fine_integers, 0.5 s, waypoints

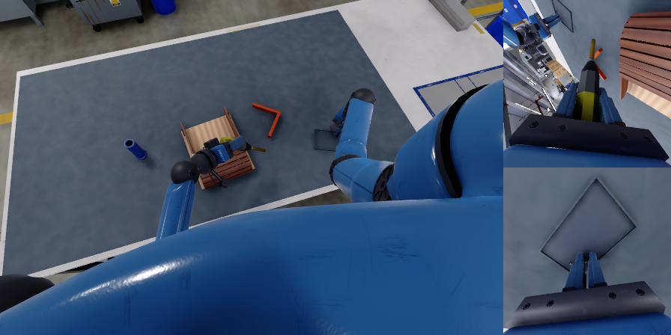R 455 -510 23, 0 0 -100, 86 50 0, 11. L 450 -67 193, 50 -72 -48, 35 67 -66, 38. Base. Camera 85 -16 880, 35 -10 -93, -28 -96 0
45506,-51042,2346,-15603,-27205,4,1062,44993,-6696,19266,1389,22573,-10619,3782,0,0,0

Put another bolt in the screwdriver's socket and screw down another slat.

45137,-50451,1378,-15683,-27148,1,1062,44964,-6684,19353,1379,22555,-10644,2800,0,11,1
